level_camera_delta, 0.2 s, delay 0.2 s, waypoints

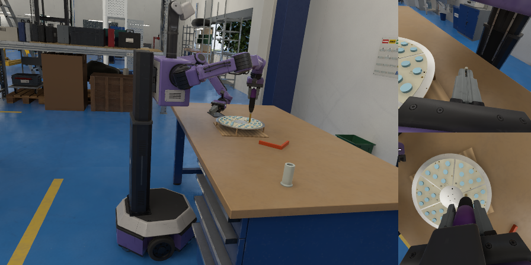R 358 304 1826, 2 98 21, 100 -1 -6, 36. L 118 442 1941, -52 31 -80, -84 0 55, 2. Base. Camera 523, 2 29 96, 100 -8 0

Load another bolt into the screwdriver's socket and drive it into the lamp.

R483437509500500501464 L500500500500500500498 B500500500
